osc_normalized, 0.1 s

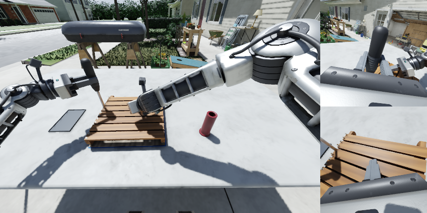R 531 110 69, 66 41 -63, 53 -85 0, 0. L 541 276 207, 65 -76 -1, -76 -65 0, 34. Base. Head 0 40. Camera 124 0 404, 77 0 -64, 0 -100 0

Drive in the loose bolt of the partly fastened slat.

[-0.002, -0.003, -0.003, 0.000, 0.000, 0.000, 0.99, 0.000, 0.001, 0.027, 0.000, 0.000, 0.000, 0.57, 0.000, 0.000, 0.000, 0.000, 0.000]
